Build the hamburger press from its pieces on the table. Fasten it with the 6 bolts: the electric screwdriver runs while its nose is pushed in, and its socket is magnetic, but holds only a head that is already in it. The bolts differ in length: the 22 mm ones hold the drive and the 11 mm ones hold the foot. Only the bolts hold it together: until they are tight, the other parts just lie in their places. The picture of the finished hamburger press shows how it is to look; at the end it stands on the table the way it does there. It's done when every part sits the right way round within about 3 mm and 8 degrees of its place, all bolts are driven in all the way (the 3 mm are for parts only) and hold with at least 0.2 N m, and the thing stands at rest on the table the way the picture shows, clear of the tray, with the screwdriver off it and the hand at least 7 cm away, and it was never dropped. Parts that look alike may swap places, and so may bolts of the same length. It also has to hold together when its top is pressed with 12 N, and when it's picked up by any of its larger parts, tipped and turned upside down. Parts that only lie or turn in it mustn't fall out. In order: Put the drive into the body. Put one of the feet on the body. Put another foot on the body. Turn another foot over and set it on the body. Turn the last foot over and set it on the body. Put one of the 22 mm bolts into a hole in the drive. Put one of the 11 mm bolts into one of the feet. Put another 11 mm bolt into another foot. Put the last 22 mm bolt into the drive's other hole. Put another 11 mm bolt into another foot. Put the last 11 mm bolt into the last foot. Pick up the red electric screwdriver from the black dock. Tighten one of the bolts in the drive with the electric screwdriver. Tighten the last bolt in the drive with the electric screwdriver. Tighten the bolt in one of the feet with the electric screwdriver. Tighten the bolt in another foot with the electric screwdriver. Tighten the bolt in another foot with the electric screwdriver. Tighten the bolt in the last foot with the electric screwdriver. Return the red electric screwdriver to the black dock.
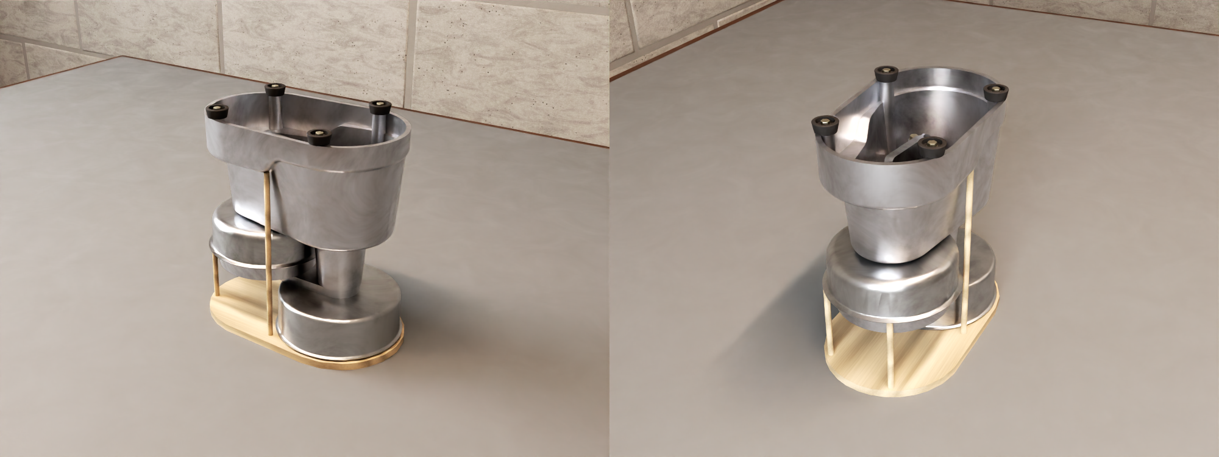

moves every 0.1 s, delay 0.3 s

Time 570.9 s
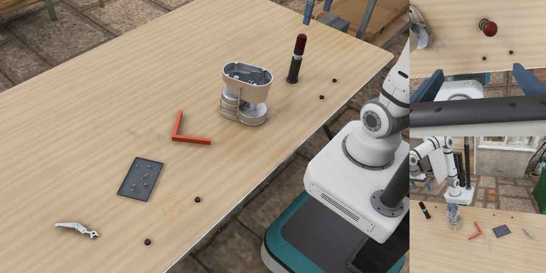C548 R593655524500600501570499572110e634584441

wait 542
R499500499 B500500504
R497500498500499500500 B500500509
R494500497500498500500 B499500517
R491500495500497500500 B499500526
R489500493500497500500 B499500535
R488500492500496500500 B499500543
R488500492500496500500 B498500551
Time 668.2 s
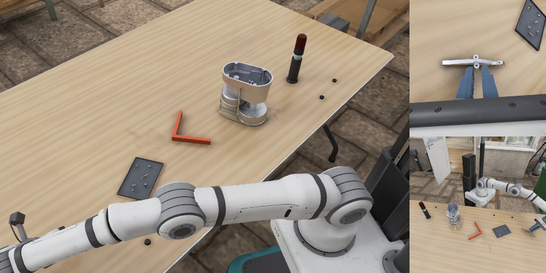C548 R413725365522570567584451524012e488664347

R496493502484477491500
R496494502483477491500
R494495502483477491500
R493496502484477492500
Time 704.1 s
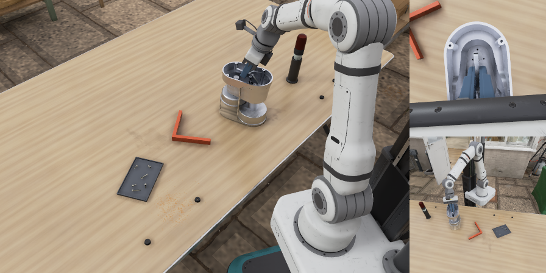C548 R534690492469594514543500590005e574591404

R500502500
R500503500
R500504500
R500504500
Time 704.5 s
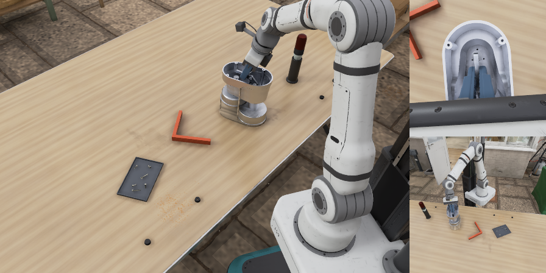C548 R534691492469594514543500590005e573591405

R500504500
R500505500
R500505500
R500504500
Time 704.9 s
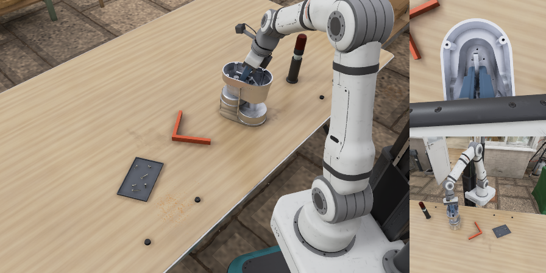C548 R534693492469594514543500591005e573591406

R500504499
R500503499
R500502500
R500501500
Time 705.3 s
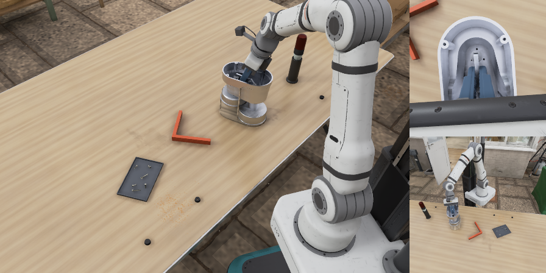C548 R534695492469594514543500590005e573592407

hold
R500500500
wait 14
R500500500500500500515
R500500500500500500510
hold
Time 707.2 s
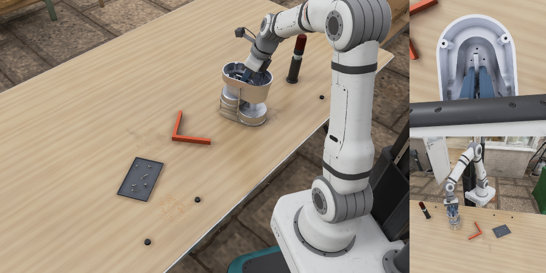C548 R534696492470594514543500590005e573592407

hold
hold
hold
hold
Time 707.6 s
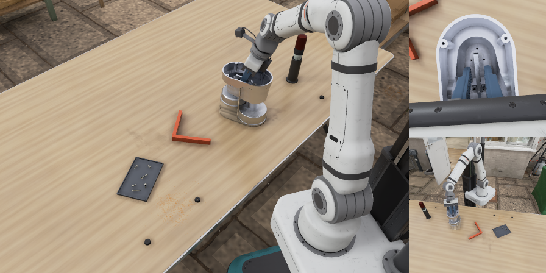C548 R534696492470594514543500590020e573592407

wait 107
R500497500
R500493500
R500485500
R501478500500501500513
R507472502498503497500
R515470503495505495500
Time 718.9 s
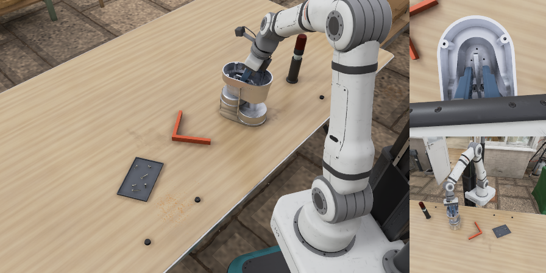C548 R534695492470594514543500590015e573592407

R527478506493508493500
R540488508493509491500
R548498511493508491500
R551505512494507492500
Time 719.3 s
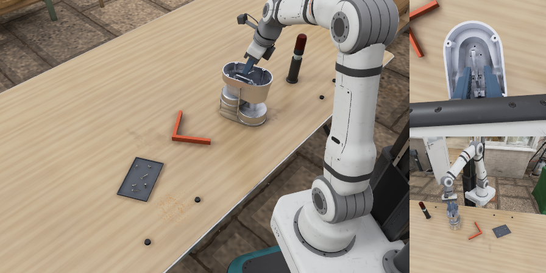C548 R537684492474596512546502589023e574590403

R550510512495507493500
R548512511495506494500
R548515511495506494500
R549517513496506494500
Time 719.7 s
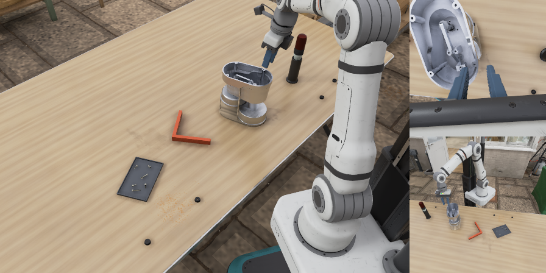C548 R556682497486599505557504582028e577592408

R548518513496505494500
R547520512496505494500
R545523512496506494500
R543525511496506494500
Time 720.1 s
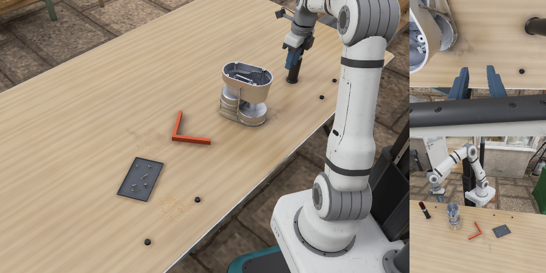C548 R577688502495600499565504576028e582595416

R541527510495506494500
R540530508495506493500
R536536507495506493500
R530540506495506493500
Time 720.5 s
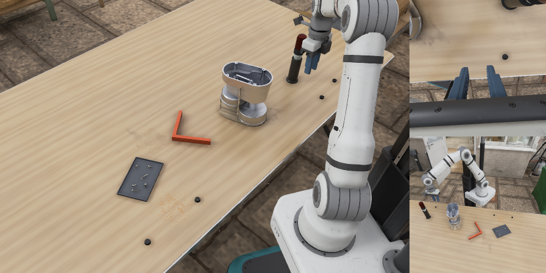C548 R596697507502600493571503570028e588601426

R521542506495506493500
R512539504496505494500
R505528502498504496500
R502517501
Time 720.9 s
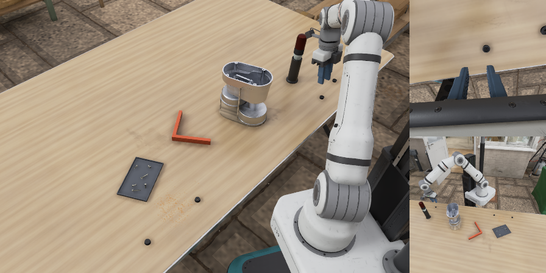C548 R610710510510598485577502564028e593611438

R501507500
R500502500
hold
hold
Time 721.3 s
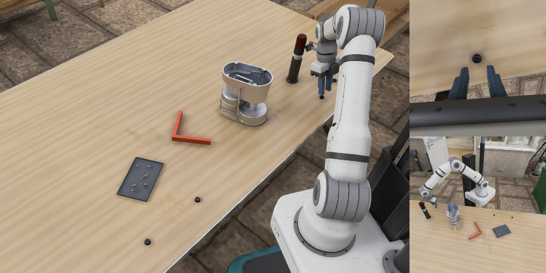C548 R615724511515597479581500559028e594619445

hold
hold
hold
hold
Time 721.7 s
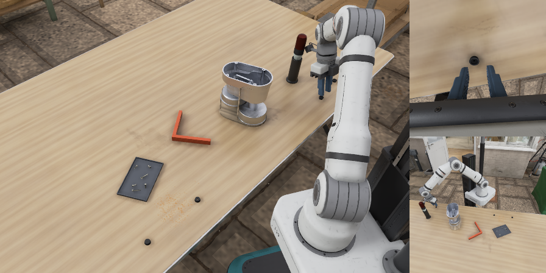C548 R615725511515597480581499559028e594619446

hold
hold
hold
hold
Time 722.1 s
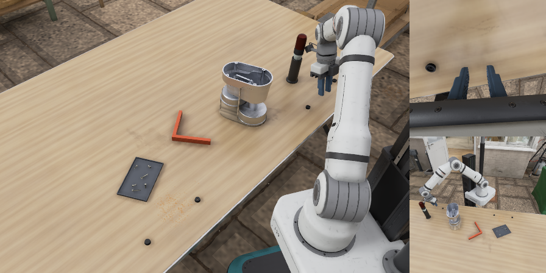C548 R615725511515597480581499559028e594619446

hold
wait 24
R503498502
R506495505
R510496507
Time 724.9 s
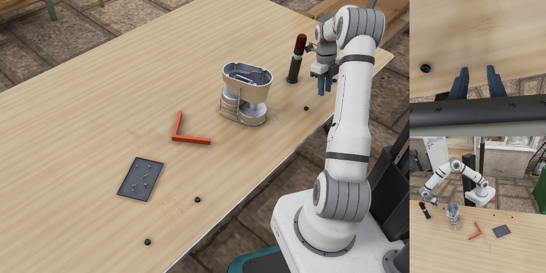C548 R615725511515597480581499559028e594619446

R512500509
R510504507
R505506504
R501504501
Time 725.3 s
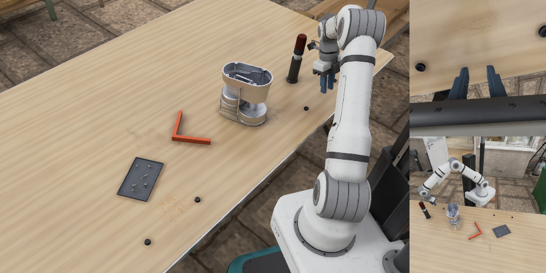C548 R618724514515597480581499559028e595620446

hold
hold
R500500500
hold
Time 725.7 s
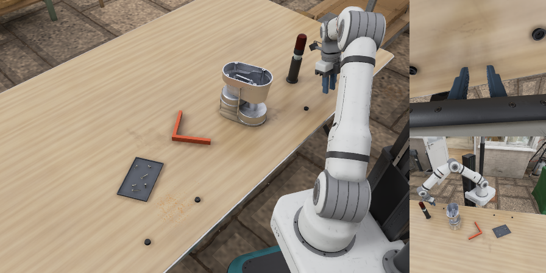C548 R620726515515597480581500559028e597622448

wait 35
R503497502
R506494504
R510495506
R512499508
R510502507
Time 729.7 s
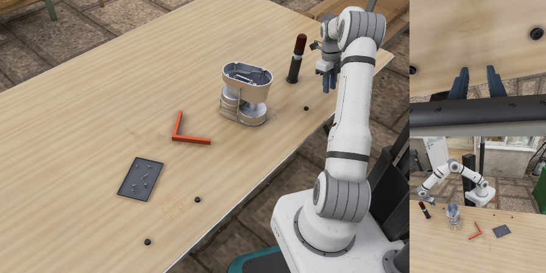C548 R621725516515597480581499559028e597622448

R505505504
R501505501
hold
hold
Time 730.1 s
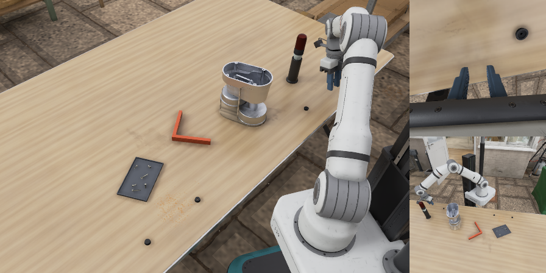C548 R625725518515597480581500559028e599625450

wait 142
R498497499
R495491496
R488485491
R479482484
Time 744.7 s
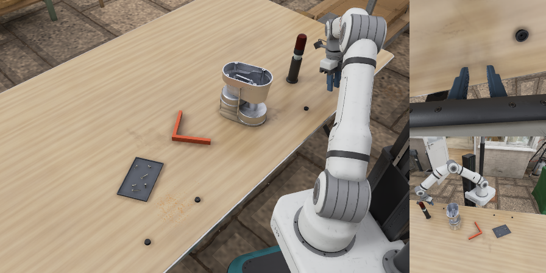C548 R625726519515597480581499559028e599626450

R471483477
R466488472
R463495470
R463502470
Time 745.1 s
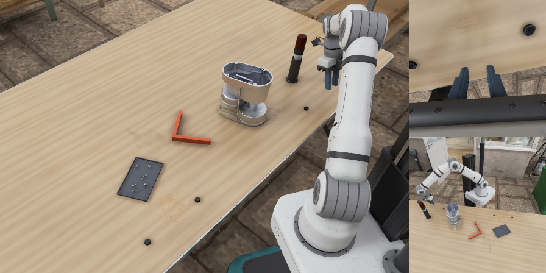C548 R622722516515597480581499559028e596620446

R467509473
R474517479
R482519486499500500500
R490515493
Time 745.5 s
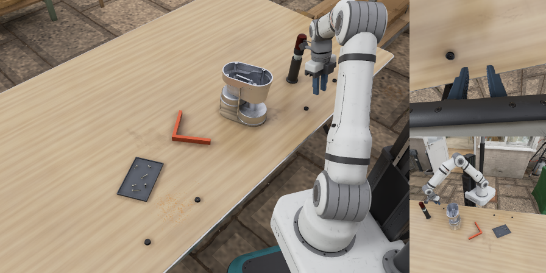C548 R605718503516597480581499559028e589610437

R496509497
hold
hold
hold
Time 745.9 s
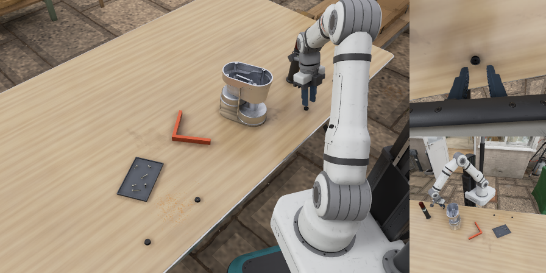C548 R597725496516597480581499559028e585609437

hold
hold
hold
hold
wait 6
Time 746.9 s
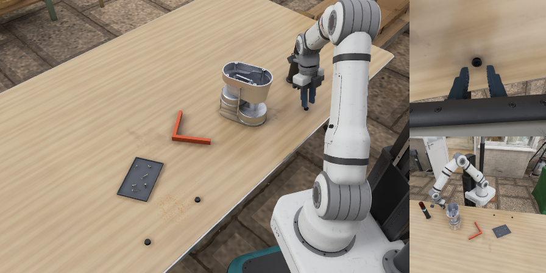C548 R597726496516597479581499559028e585609437

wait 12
R500501500
R500503500
R500504500
R500505499
R500506499
R500506499
R500506499
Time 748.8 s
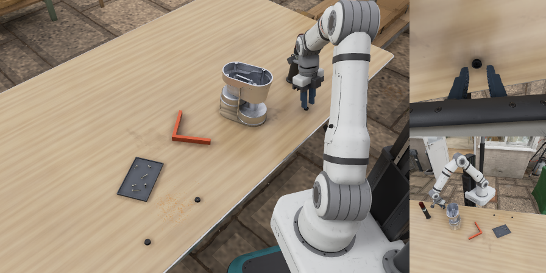C548 R597727496516597479581499559028e585610437

R500506499
R500505500
R500504500501500500500
R500503500
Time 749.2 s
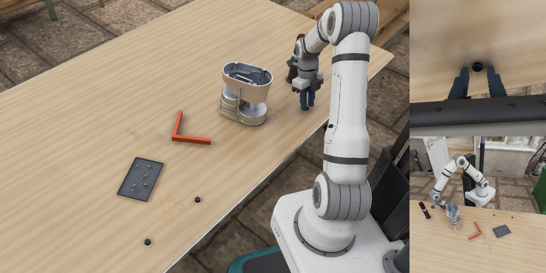C548 R597730496516597479581499559028e585611438

R500502500
R500502500
R500502500
R500503500
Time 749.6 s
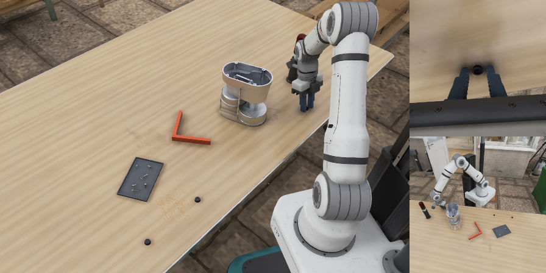C548 R597732496516597480581499559028e585611439

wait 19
R500501500
R500499500
R501498500
R500498500500500500497
hold
R500500500
R500500500500500500497
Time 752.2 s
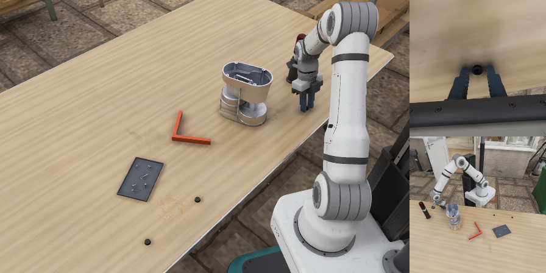C548 R597731496515597480581499559028e585611439

hold
R500500500500500500497
hold
R500500500500500500497
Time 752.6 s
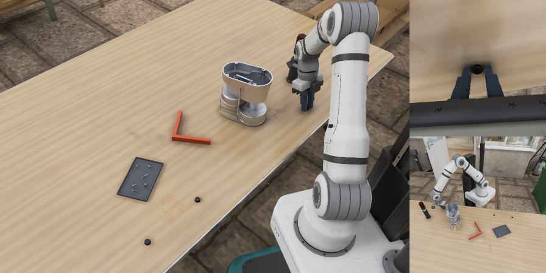C548 R597731496515597480581499559022e585611439

hold
R500500500500500500497
hold
hold
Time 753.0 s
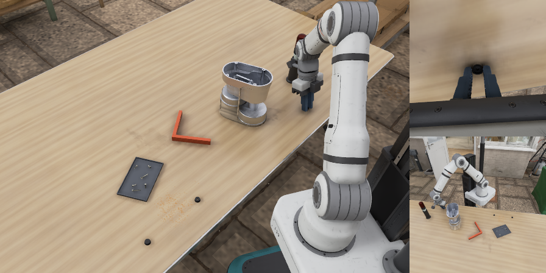C548 R597731496515597480581499559017e585611439

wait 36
R500498500
R500493500
R499483500
R497470500
R492458500
R487451500
R481450500
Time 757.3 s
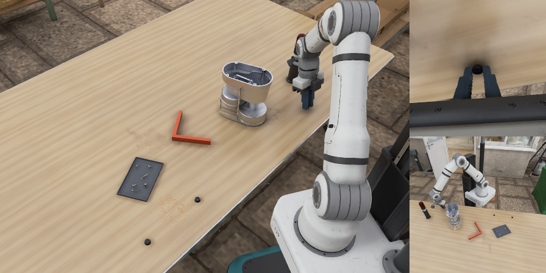C548 R597728496515597480581499559017e585610437

R476451501
R471454502
R466459502
R462464501
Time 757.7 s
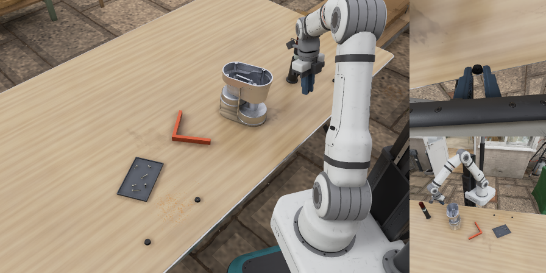C548 R592708496515597480581499559017e583602428

R458467500
R455470501
R452474502
R454484503
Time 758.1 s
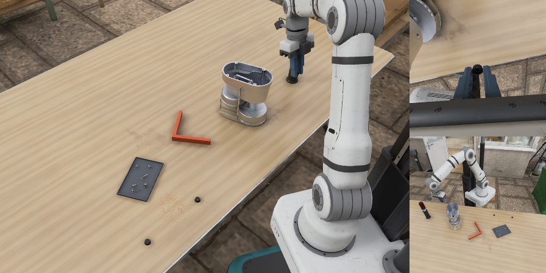C548 R578690496516597480581499559017e578599422

R459497503
R471506502
R485510501
R495508500
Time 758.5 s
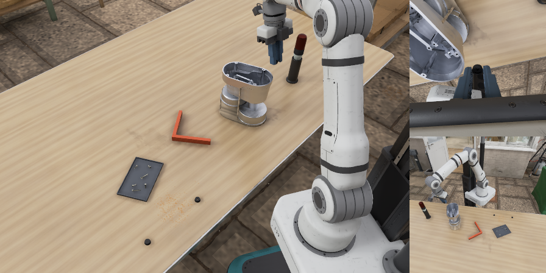C548 R558680497516597480581499559017e570599421

R499505500
hold
hold
hold
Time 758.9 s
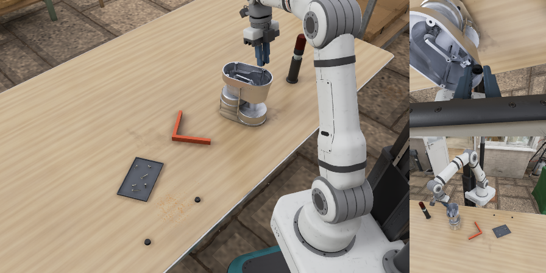C548 R550683497515597480581499559017e567601423

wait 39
R501500499
R501501497
R502503496
R503504494
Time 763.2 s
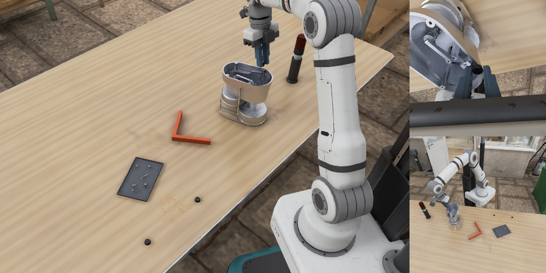C548 R550683497515597480581499559017e567601424

R503504495
R502503497
R501503499
hold
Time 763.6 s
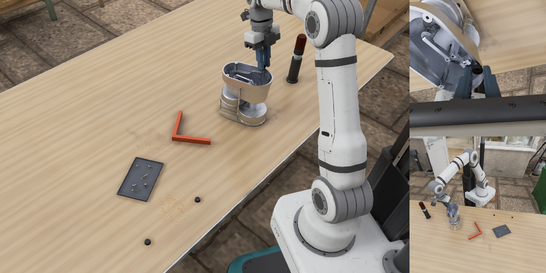C548 R551685495515597480581499559017e567600422

hold
R500500500
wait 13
R500500500500500500508
hold
hold
hold
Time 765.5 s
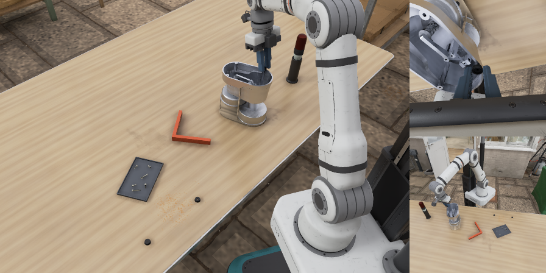C548 R552686495515597480581499559017e568600422

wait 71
R500499500
R501495500
R503490501500500500503
R512487506
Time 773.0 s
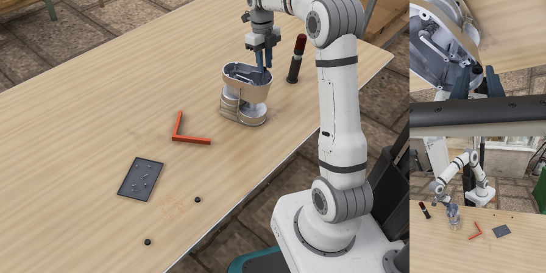C548 R552686495515597480581499559025e568600422

R523486512
R536492519
R544499522
R548505525
